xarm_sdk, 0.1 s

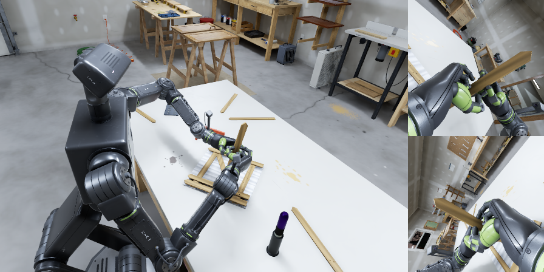R 499 16 279, 0 100 5, 98 1 -21, 11, tips 17 29 106, 18 66 107, 7 45 63, -10 43 56, -22 42 51. L 494 -1 249, 2 -100 2, -98 -2 20, 24, tips 16 -20 107, 16 -74 107, 6 -43 74, -10 -40 66, -21 -39 59. Base. Camera 158 -773 942, 20 78 -59, 97 -23 4
right.set_servo_cartesian([498.9, 16.1, 278.6, -77.3, -77.5, -12.3])
right.set_gripper_position(99)
right.move_thumb(16.9, 29.2, 106.1)
right.move_index(18.1, 65.8, 107.2)
right.move_middle(6.7, 44.9, 62.9)
right.move_ring(-9.8, 42.7, 55.8)
right.move_little(-21.7, 42.0, 51.2)
left.set_servo_cartesian([494.4, -0.7, 248.6, 83.4, -78.3, 7.8])
left.set_gripper_position(214)
left.move_thumb(16.4, -19.6, 106.5)
left.move_index(16.4, -74.1, 107.3)
left.move_middle(6.2, -43.4, 73.9)
left.move_ring(-9.7, -40.1, 65.9)
left.move_little(-21.0, -39.1, 59.3)
base.move(0.0, 0.0, 0.0)

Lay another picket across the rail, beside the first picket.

right.set_servo_cartesian([498.8, 16.4, 278.7, -77.3, -77.5, -12.4])
right.set_gripper_position(0)
right.move_thumb(18.2, 38.3, 102.3)
right.move_index(18.8, 57.4, 103.6)
right.move_middle(6.7, 44.9, 62.8)
right.move_ring(-9.9, 42.5, 55.9)
right.move_little(-21.4, 42.0, 51.2)
left.set_servo_cartesian([494.6, -2.5, 248.6, 83.4, -78.3, 7.8])
left.move_thumb(16.4, -19.4, 106.6)
left.move_index(15.9, -74.2, 107.2)
left.move_middle(6.3, -43.4, 74.0)
left.move_ring(-9.7, -40.1, 66.0)
left.move_little(-21.4, -39.1, 59.5)
